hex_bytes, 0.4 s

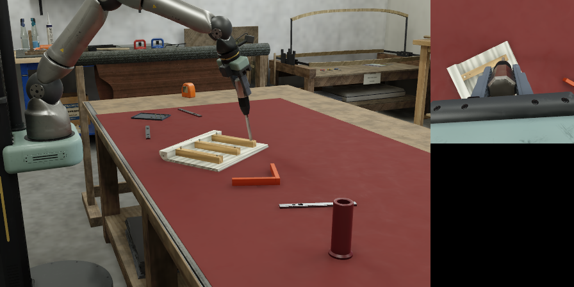R 88 290 1632, 34 91 25, 58 1 -82, 33. Base. Camera 496, 0 28 96, 100 2 0

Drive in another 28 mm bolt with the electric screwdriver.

68E8007B8801A007FAFC8800800800
